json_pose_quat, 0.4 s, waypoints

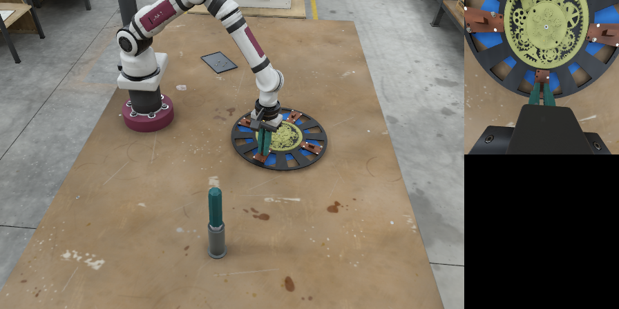R 399 -166 794, -1 -1 -100, 90 -44 0, 7. Camera 385 -996 1563, -7 72 -69, 100 10 0
{"arm": {"position": [0.399, -0.166, 0.794], "rotation": [0.001, 0.848, 0.529, -0.005], "gripper": 0.007}}

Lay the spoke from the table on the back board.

{"arm": {"position": [0.398, -0.165, 0.790], "rotation": [-0.005, 0.846, 0.533, -0.007], "gripper": 0.000}}
